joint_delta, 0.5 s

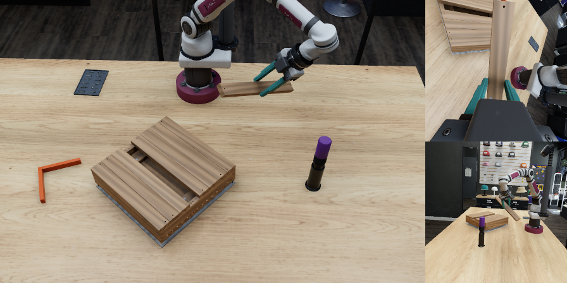R joints -48 36 73 -66 133 58, 277 210 260, -15 -60 -79, -81 -39 45, 37. Camera 1241 123 1080, -67 -4 -74, -5 100 -1

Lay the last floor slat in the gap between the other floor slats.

R725467563677320642490
